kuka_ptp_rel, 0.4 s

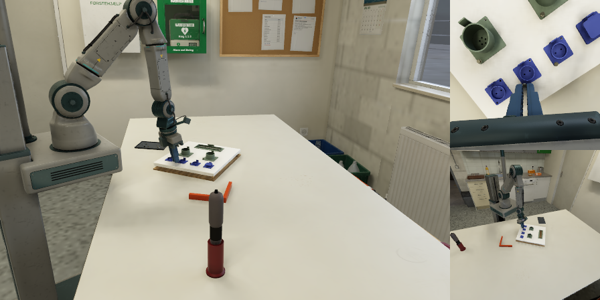R joints 8 37 -3 139 -25 -8 17, 425 -58 51, 21 0 -98, -3 -100 0, 6. Torso joints 546. Base. Camera -253 -1186 569, 60 72 -34, 77 -64 2

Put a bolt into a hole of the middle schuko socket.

PTP_REL {A1 -0.12, A2 0.24, A3 -0.03, A4 -0.21, A5 0.08, A6 -0.02, A7 0.02}
GRIP(0.1)
